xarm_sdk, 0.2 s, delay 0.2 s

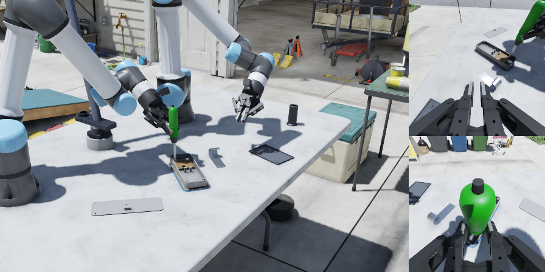R 325 34 147, 80 -8 -60, -9 -100 1, 31. L 473 269 151, 11 -82 -57, -99 -14 1, 12. Camera 1243 -1134 758, -51 76 -40, 83 56 2
right.set_servo_cartesian([325.1, 34.4, 147.0, 179.4, -53.5, -4.9])
right.set_gripper_position(313)
left.set_servo_cartesian([472.7, 268.5, 151.4, 179.5, -55.6, -81.7])
left.set_gripper_position(119)

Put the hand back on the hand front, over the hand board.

right.set_servo_cartesian([324.7, 34.2, 154.3, 178.9, -53.1, -4.6])
right.set_gripper_position(216)
left.set_servo_cartesian([472.6, 268.6, 151.4, 179.5, -55.5, -81.6])
